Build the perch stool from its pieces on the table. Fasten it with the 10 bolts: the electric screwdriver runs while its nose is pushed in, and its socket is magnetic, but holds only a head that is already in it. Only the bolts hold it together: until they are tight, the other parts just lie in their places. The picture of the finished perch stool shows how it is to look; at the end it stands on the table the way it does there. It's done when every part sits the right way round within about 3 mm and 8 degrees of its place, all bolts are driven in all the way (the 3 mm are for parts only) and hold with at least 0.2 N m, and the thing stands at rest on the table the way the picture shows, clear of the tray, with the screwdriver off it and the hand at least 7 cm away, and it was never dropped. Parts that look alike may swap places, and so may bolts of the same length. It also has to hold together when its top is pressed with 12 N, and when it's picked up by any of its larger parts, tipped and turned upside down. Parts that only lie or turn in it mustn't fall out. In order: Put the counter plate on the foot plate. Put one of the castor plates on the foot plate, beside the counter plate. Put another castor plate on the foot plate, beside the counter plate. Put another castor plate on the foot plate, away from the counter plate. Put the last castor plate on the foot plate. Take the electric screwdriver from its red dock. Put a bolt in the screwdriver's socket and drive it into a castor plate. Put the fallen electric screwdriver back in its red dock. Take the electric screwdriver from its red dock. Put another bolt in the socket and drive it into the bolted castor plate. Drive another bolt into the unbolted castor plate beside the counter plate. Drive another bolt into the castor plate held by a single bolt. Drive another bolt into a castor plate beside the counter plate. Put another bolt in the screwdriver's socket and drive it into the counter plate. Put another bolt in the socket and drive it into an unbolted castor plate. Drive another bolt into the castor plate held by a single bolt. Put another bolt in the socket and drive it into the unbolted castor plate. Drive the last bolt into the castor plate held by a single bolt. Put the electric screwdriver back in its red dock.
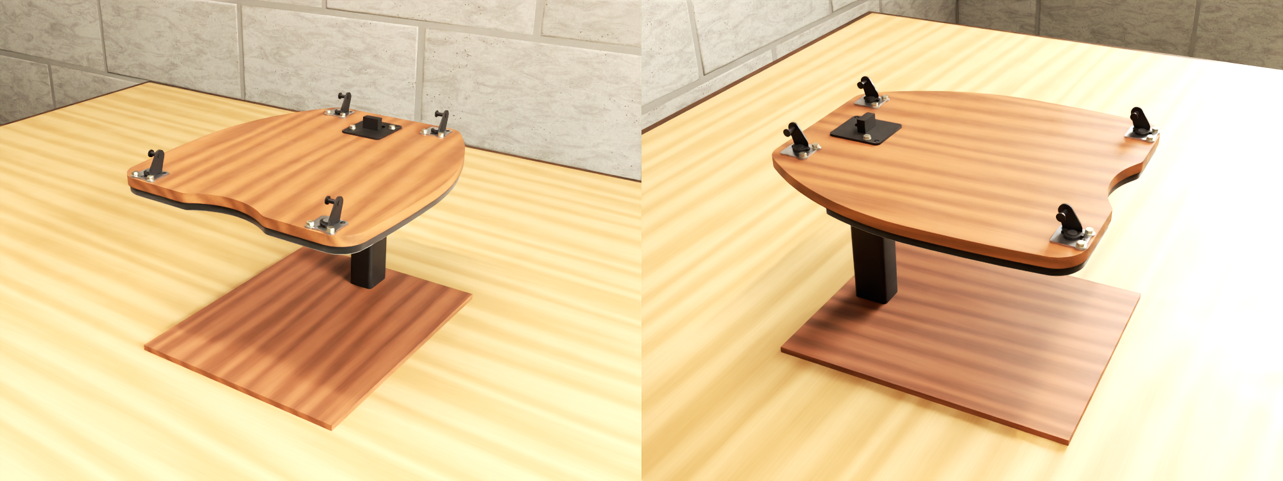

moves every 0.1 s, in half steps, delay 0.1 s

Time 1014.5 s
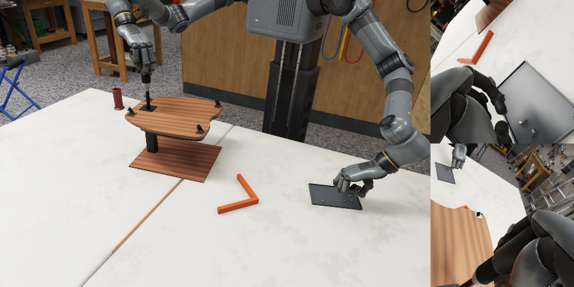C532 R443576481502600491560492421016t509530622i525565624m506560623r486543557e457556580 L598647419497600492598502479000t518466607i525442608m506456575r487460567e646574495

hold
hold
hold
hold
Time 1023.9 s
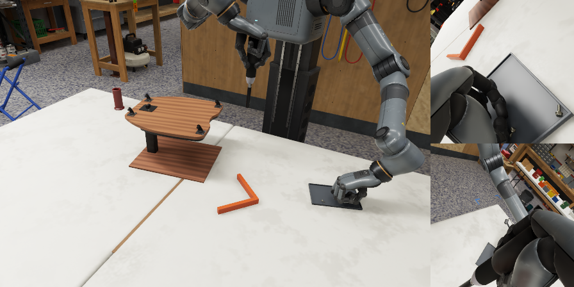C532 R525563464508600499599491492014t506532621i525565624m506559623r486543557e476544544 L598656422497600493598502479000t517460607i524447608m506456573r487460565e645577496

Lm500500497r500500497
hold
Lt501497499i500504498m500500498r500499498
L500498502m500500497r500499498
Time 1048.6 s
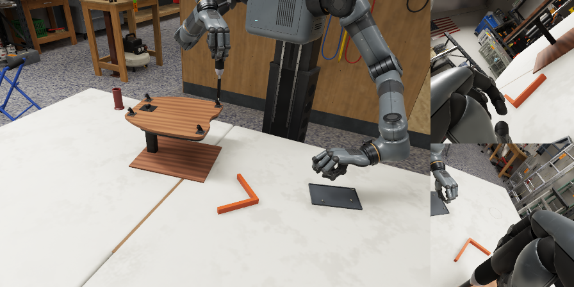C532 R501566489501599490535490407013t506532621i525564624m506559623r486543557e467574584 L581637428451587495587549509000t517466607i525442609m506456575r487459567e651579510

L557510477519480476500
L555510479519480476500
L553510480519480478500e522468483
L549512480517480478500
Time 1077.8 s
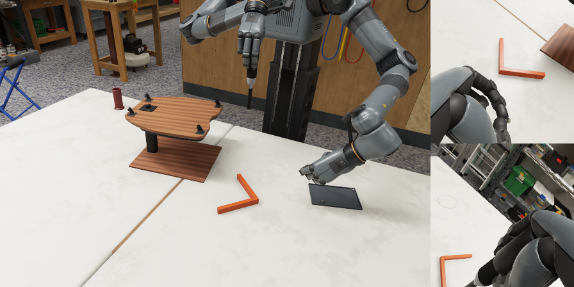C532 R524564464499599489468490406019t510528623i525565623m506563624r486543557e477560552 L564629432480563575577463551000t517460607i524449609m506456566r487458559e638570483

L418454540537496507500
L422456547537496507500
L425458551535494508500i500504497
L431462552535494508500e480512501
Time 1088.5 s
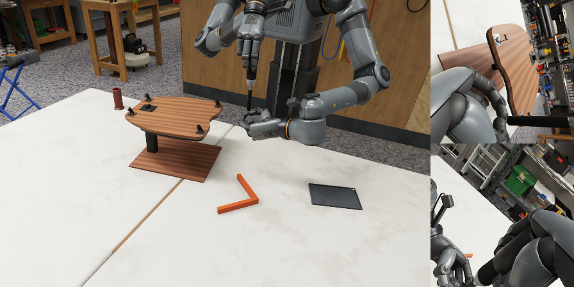C532 R524564464499599490468490406019t510528623i525565623m506563624r486543557e491572553 L524603464468492594581446523000t517460607i524449609m506456566r487458559e625581486

R500498502
R494500497
R493500495
R494498497
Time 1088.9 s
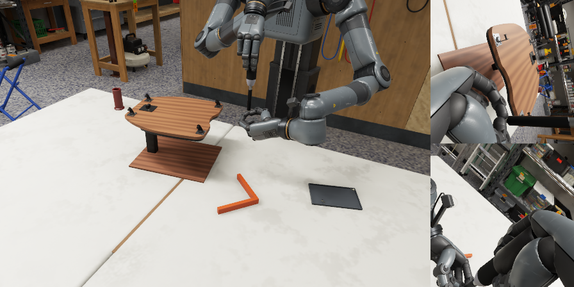C532 R524565463499599490468490406019t510528623i525565623m506563624r486543557e491572553 L524603464468492594581446523000t517460607i524449609m506456566r487458559e625581486

R500498502
R503498504
R505498505
R505498505
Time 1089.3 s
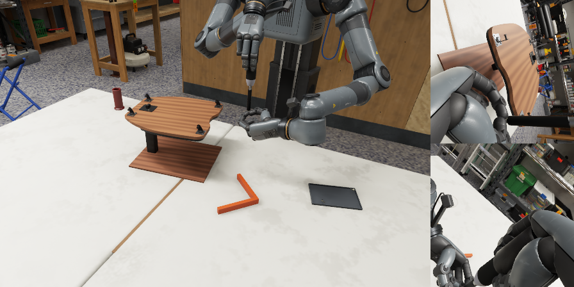C532 R524564464499599490468490406019t510528623i525565623m506563624r486543557e491573553 L524603464468492594581446523000t517460607i524449609m506456566r487458559e625581486

R502498500
R498498498500494500500
R498498498500480500500
R498498500500468500500
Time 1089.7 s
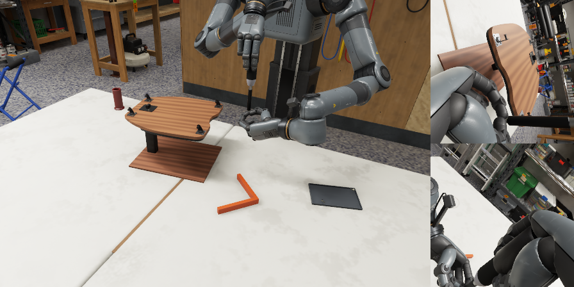C532 R524564463499599490475490404019t510528623i525565623m506563624r486543557e490573554 L524603464468492594581446523000t517460607i524449609m506456566r487458559e625581486

R498498502500464500500
R498498502500464498500
R498498500500464498500
R498498500498464500500
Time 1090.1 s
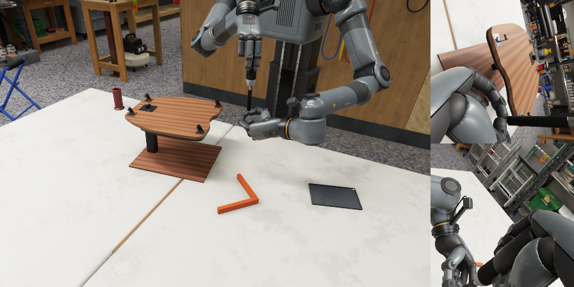C532 R524565463503600491502491400019t510528623i525565623m506563624r486543557e487573556 L524603464468492594581446523000t517460607i524449609m506456566r487458559e625581486

R500498500498464500500
R498498502500464498500
R498498500500464498500
R500498500500466500500
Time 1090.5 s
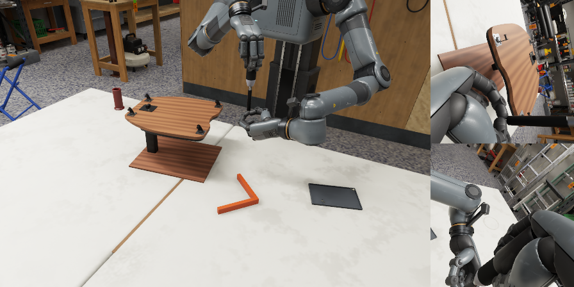C532 R524565463506599491530490405019t510528623i525565623m506563624r486543557e484572557 L524603464468492594581446523000t517460607i524449609m506456566r487458559e625581486

R500500500500464500500
R498500500500464500500
R498500500500464498500
R498500500500464498500
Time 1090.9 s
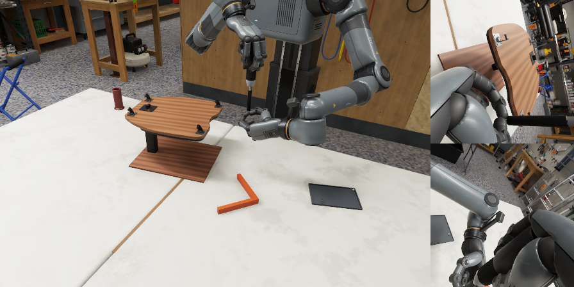C532 R524565463508599493555490417019t510528623i525565623m506563624r486543557e482569556 L524603464468492594581446523000t517460607i524449608m506456566r487458559e625581486

R500498500500464500500
R500500500500464500500
R500500500500466500500
R500498500500466500500 Lt501498499i500505497
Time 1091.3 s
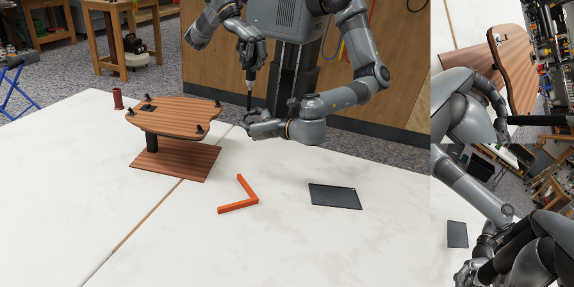C532 R524565463509599495575490435019t510528623i525565623m506563624r486543557e481565554 L524603464468492594581446523000t517460607i524449608m506456566r487458559e625581486

R500498500502464500500
R500498500502464500500
R498500500500464500500
R500500500500464500500
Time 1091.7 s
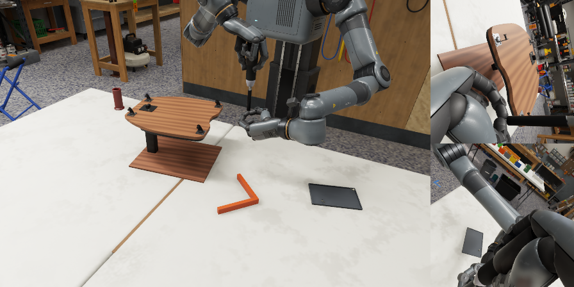C532 R524565463510599498591490459019t510529623i525565623m506563624r486543557e481560549 L524603464468492594581446523000t517460607i524449609m506456566r487458559e625581486

R500498498500464500500
R500498498502464500500
R500498500502466500500
R500500500500470500500
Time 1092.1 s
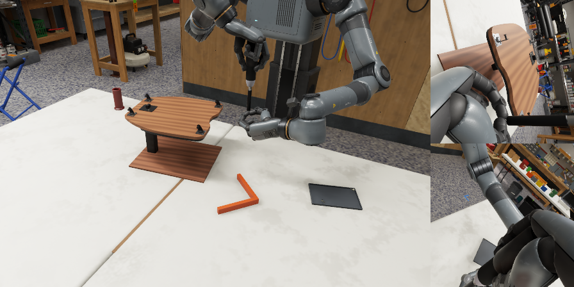C532 R524565463511599502598489485019t510528623i525565623m506563624r486543557e484553543 L524603464468492594581446523000t517460607i524449609m506456566r487458559e625581486

hold
R500498502
hold
hold
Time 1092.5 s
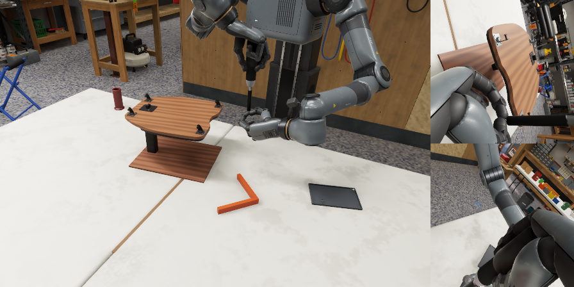C532 R524565463511599502599489492019t510528623i525565623m506563624r486543557e484551542 L524603464468492594581446523000t517460607i524449609m506456566r487458559e625581486

Re525514493
Li500504497
L502504500t501498500i500503498
L500506502t501499500
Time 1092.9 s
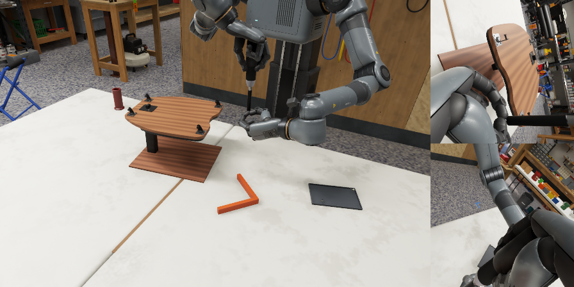C532 R524565463511599502599489491019t510529623i525565624m506563624r486543557e487554542 L524603464468492594581446523000t517460607i524449609m506456566r487458559e625581486

L498508502m500500501r500500501
L498510500i500502498m500500502
L500512500r500501502
L500510502t500498499i500501500m500500502
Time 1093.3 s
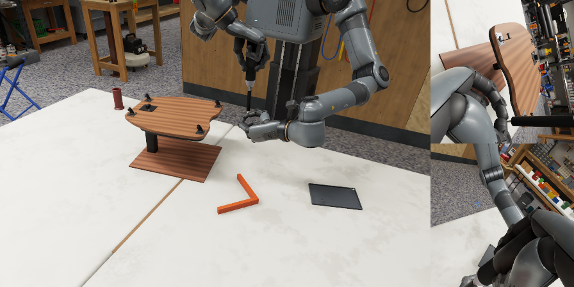C532 R524565463511599502599489491019t510529623i525565624m506563624r486543557e487553542 L524606464468492594581446523000t518461608i524450608m506456568r487459560e624581486

L500510502r500501502
L500506502i500501500m500500502
L500494502r500500501
hold
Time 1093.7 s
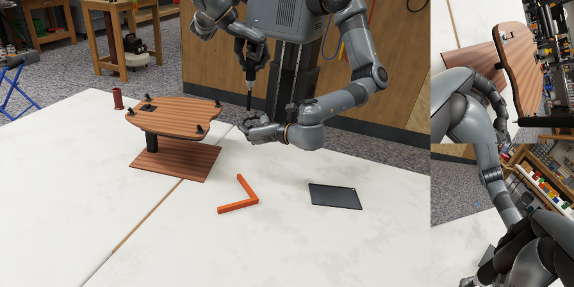C532 R524565463511599502599490491019t510529623i525565624m506563624r486543557e487553542 L524606464468492594581446523000t517460607i524450608m506456570r487459562e624581487

hold
hold
hold
L500500500
hold
hold
Lr500500501
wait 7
Rt508534486
hold
hold
hold
R498490504 Li500499500m500500501
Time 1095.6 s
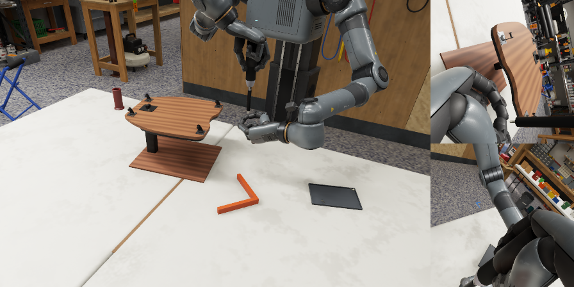C532 R524565463511599502599490491019t510528623i525565623m506563624r486543557e487553542 L524606464468492594581446523000t517460607i524450608m506456570r487459563e624581487

R495478509500502500500e479488505 Lt500502500i500497500m500500502r500500502
R487474523500506500500e455490521 L502508500t500505500i501493500m500500504r500500503
R476482543500510500500e438502541 L504522497498500500500t500506500i501493500m500500504r500500503
R466492562500512500500e428510562 L511532489490498497500
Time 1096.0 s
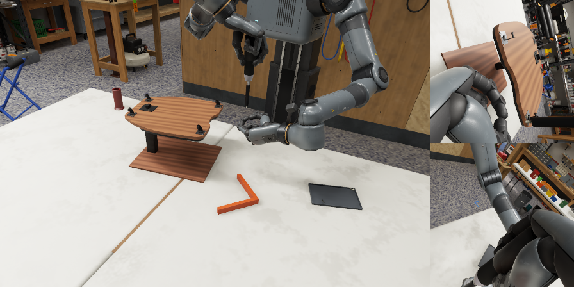C532 R521561468510599502599490487019t510529623i525565623m506563624r486543557e479552546 L524609464468492594581446523000t517463607i525444608m506456574r487459566e624582487

R460500576500514500500 L520534482479496493500
R460506580500514500500 L533536474471496490500
R463504574500512500500 L544536467467496490500
R468504565500512500500 L551538462467494490500
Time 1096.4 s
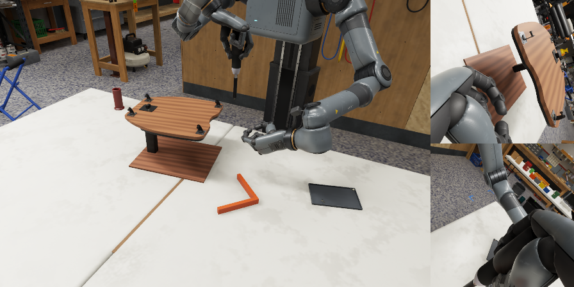C532 R512562485510600500597490477019t510529623i525565623m506563624r486543557e468559562 L531617458465513593577447536000t517466607i525442608m506456575r487459566e628580486

R471506555502514500500 L555536461467494490500
R476512543502512500500 L555536461467494490500
R482516530500508500500 L551536460469494490500
R490514517500506500500 L551534460469494492500
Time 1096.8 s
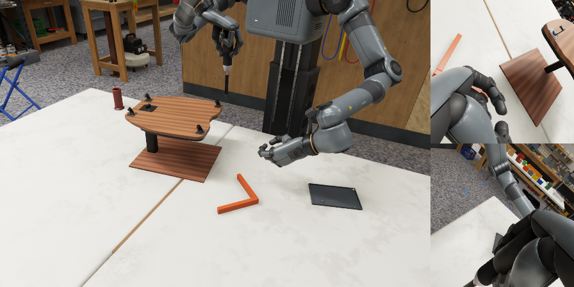C532 R507565494509600499595491469019t510529623i525565623m506563624r486543557e464565573 L543626449463538585571452552000t517466607i525442608m506456575r487459566e635577488

L554534458467496490500
L556532459467496490500
L555526461467494490500
L557522465469494490500
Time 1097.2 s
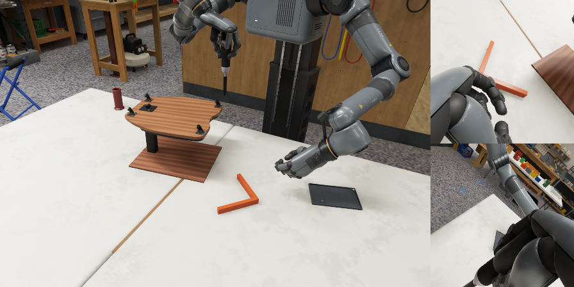C532 R507566495509600499594491467019t510529623i525565623m506563624r486543557e464566575 L555634439464560571565462566000t517466607i525442608m506456575r487459566e642574490

L561518465469494490500
L565514466467494490500
L565512466467494490500
L563512465469496492500e532482520
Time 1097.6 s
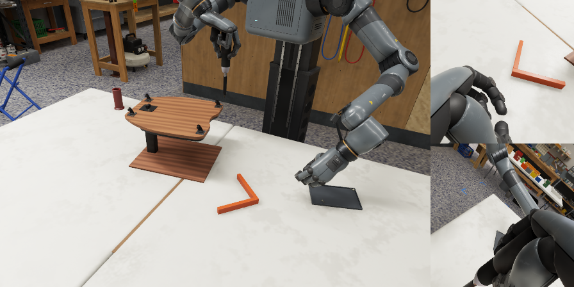C532 R507566495509600499594491468019t510529623i525565623m506563624r486543557e464565575 L569638430466578552560475576000t517466607i525442608m506456575r487459566e650571495

L559514465469496492500
L554518468467494490500
L547520476467494490500
L539522481469494490500
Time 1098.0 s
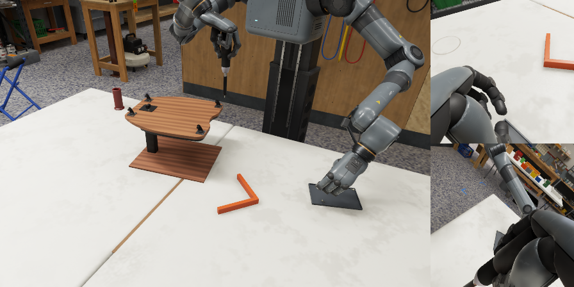C532 R507566495509600499594491468019t510529623i525565623m506563624r486543557e464565575 L581642422471591530556491583000t517466607i525442608m506456575r487459566e655569500

L532524486469494490500
L521524493471494490500
L510524499477496493500
L502518502486498496500
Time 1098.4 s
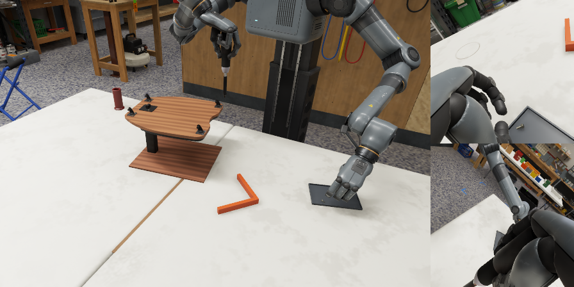C532 R507566495509600499594491468019t510529623i525565623m506563624r486543557e464565575 L586647419476597509552505585000t517466607i525442608m506456575r487459566e656573507

hold
L500502500498500500500
hold
hold
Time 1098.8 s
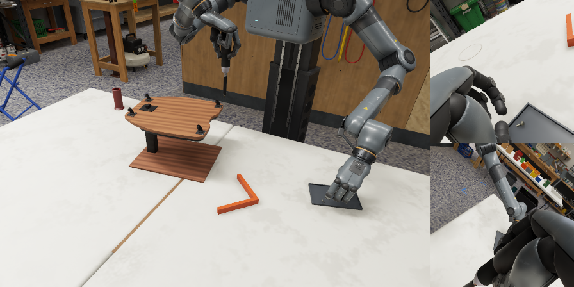C532 R507566495509600499594491468019t510529623i525565623m506563624r486543557e464565575 L586648419477597507552507585000t517466607i525442608m506456575r487459566e655574509

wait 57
R498502502
R489512507500500502500
R487520508
R493522505
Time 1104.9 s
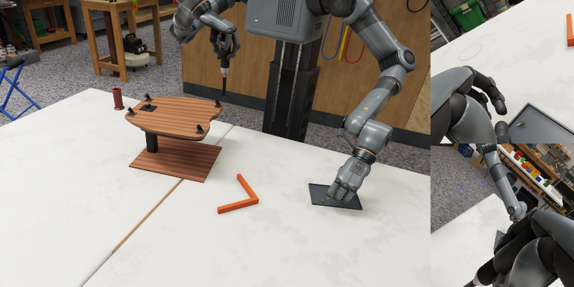C532 R505568495508600499594492467019t510529623i525565623m506563624r486543557e464566577 L586648419477597507552507585000t517466607i525442608m506456575r487459566e655574509

R500518500498500502500
R502512496
R502506496m500482490
R500502498
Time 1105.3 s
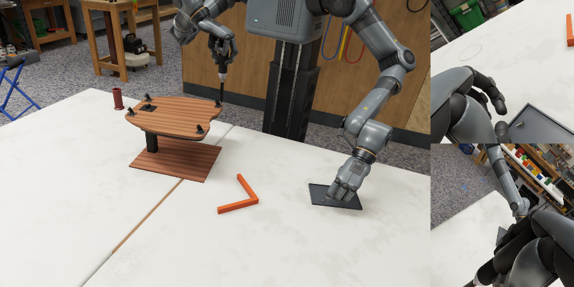C532 R505572495508600498594492467019t510529623i525565623m506563624r486543557e465568578 L586648419477597507552507585000t517466607i525442608m506456575r487459566e655574509

R500500500
R500500502
R500500502
hold
